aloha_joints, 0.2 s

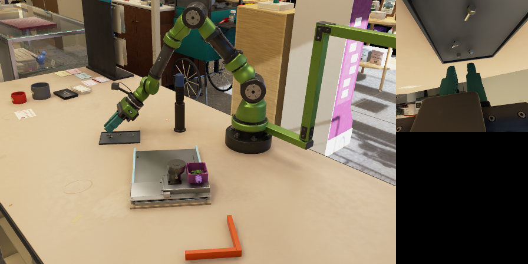R joints 47 36 -7 117 117 31 28, 364 -367 40, 65 -32 -69, 44 90 0, 18. Camera 991 820 658, -60 -67 -44, -75 66 2
[0.821, 0.626, -0.126, 2.035, 2.033, 0.547, 0.494, 0.19]

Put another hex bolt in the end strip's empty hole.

[0.804, 0.660, -0.144, 2.032, 2.075, 0.575, 0.447, 0.11]
